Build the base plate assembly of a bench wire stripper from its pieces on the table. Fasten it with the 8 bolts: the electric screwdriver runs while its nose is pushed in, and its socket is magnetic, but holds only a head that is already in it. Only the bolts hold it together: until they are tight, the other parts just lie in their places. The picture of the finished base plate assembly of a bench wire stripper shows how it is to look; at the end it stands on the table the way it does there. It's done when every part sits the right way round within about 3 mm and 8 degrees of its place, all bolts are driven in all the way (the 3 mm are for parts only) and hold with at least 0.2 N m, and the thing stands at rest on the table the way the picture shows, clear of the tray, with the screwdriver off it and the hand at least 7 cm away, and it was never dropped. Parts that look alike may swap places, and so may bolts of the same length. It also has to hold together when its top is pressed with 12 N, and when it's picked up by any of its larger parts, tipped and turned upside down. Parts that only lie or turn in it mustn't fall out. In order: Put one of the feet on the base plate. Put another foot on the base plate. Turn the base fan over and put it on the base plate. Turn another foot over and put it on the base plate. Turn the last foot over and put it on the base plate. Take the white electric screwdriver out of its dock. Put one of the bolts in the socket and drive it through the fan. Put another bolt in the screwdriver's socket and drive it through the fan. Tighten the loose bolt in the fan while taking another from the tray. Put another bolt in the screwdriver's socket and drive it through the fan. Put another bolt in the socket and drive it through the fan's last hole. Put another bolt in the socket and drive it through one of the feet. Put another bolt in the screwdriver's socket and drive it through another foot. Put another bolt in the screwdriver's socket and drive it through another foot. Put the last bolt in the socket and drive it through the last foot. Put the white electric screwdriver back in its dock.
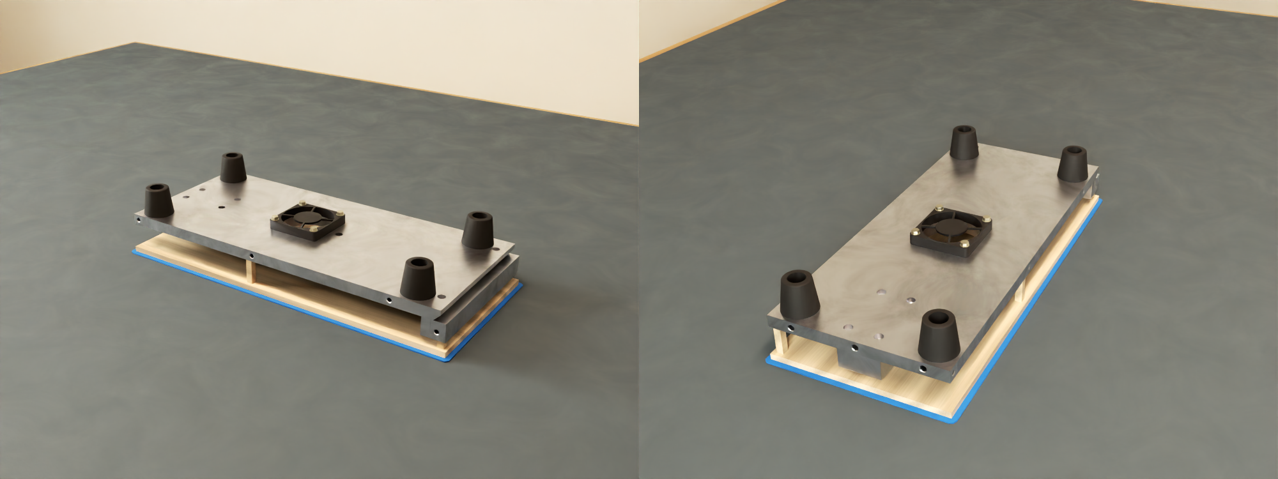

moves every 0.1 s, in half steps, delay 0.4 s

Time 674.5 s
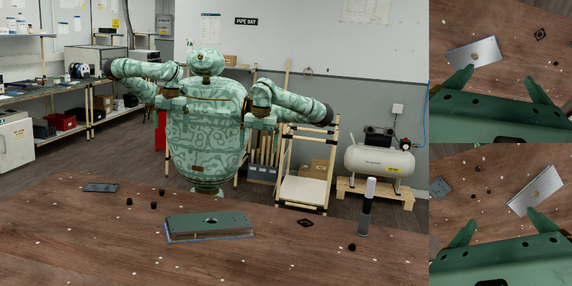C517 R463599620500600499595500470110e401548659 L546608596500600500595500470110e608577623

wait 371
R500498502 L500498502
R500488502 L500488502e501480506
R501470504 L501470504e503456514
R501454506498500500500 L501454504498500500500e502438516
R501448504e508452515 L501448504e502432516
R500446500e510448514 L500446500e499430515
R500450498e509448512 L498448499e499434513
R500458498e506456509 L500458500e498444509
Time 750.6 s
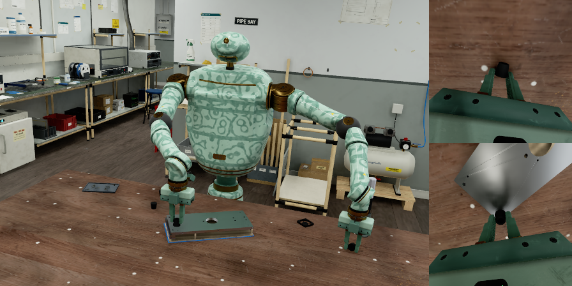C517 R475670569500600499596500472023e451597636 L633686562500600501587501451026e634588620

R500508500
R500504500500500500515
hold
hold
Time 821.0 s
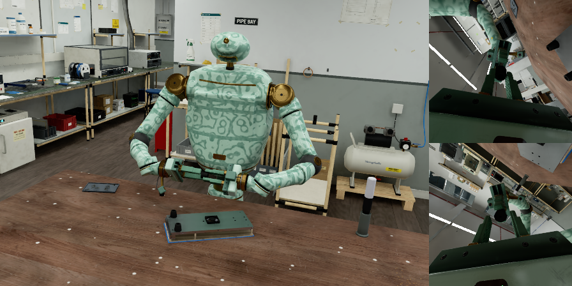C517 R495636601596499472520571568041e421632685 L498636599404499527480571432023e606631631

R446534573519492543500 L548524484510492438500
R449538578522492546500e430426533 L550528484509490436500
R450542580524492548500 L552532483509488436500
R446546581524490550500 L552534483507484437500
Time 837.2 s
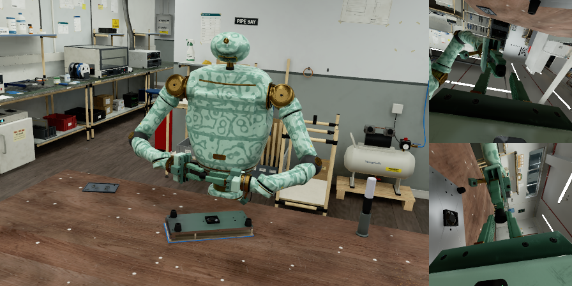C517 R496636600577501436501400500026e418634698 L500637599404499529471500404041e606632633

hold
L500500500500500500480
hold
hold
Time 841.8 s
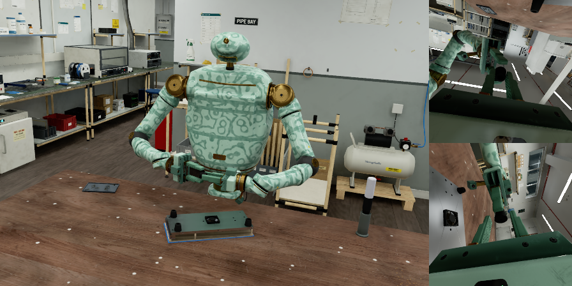C517 R496636600577501436501400500041e418634698 L497637600404499530470500404023e603633632

R497498503 L504498499
R489500507500500500503 L510498498
R477500516 L518500498495500497500
R465500527499500504485 L524502498486500495500
R452500538496498515500 L531506501469504489500e533476492
R439506546491496529478 L534514506448508482500
R430510550486494545500 L538520511432512475500
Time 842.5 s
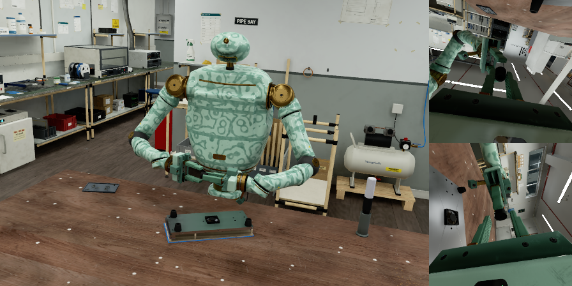C517 R494636601577501436501400500044e417634699 L498637600404499530470500404023e604633632

R426516553482490560497 L539524517421518470500
R421516554480486569500 L539526517416528467500
R416520560480482571500 L541528515415534465500
R412524562480476571500 L542530512421542464500
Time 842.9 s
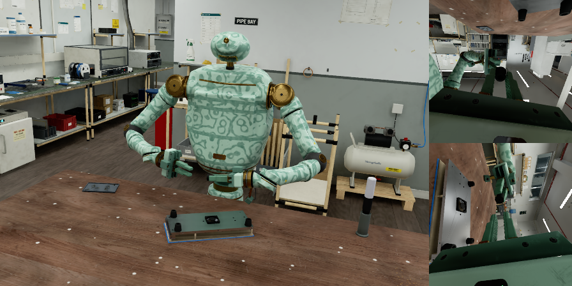C517 R483637610577510437516401505014e410628707 L505639600406518530466476409023e610629631

R413526564482470570500 L544530510425548463500
R412528561484466568500 L544530510431554461500
R413528558487462567500 L544530512436560458500
R415528558489458564500 L545532516444566456500
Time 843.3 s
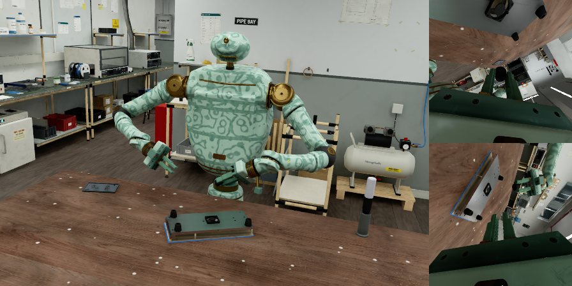C517 R465641622572538442559422522011e395609716 L513645603422557525440441446023e618621628

R414530560493454563500 L545532518452570454500
R412532562496452561500 L545534518460570454500
R412532562498448558500 L545534514468568454500
R412534562501444555500 L538538511476558461500
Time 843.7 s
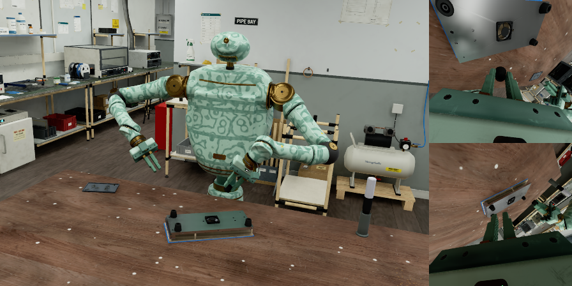C517 R447647634559565453580462547011e388590723 L523651606452586515413451507023e618615621

R408536563506442552500 L525544508484542469500
R408536563510442549500 L514548507493524481500
R406536564511440547500 L505546503498510492500
R408534563512438540500 L500538502
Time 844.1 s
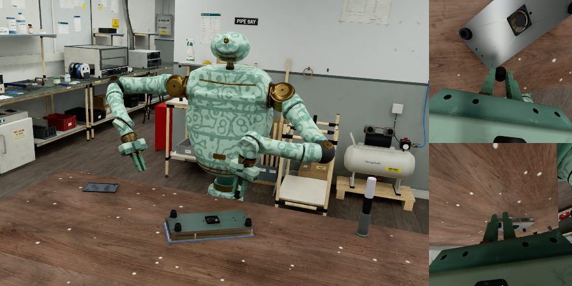C517 R429653647541586468566497575011e386576726 L532659609488599504421488560023e612612614

R408534561513436536500 L500524500
R409536559513438530500 L500512500
R415540556509440520500
R426542551505444513500
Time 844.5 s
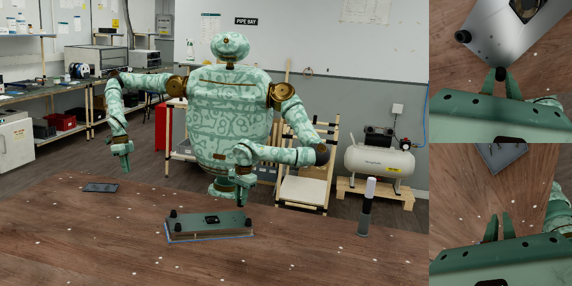C517 R410661661518597487527508596011e387569727 L535669610500600500431500572023e607615614

R439542544502452508500
R456542531501466504500
R474542521500480500500
R486534512500492500500
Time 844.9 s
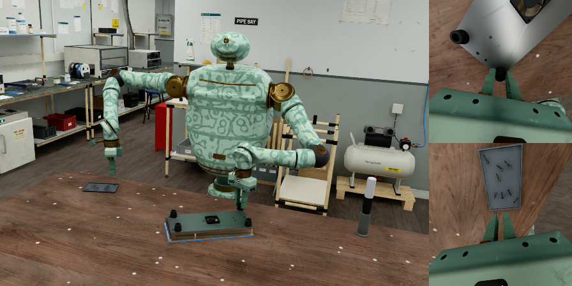C517 R391669673503600499481502598011e387567728 L535671609500600499431500572023e607616616

R496522507
R500512502
hold
hold
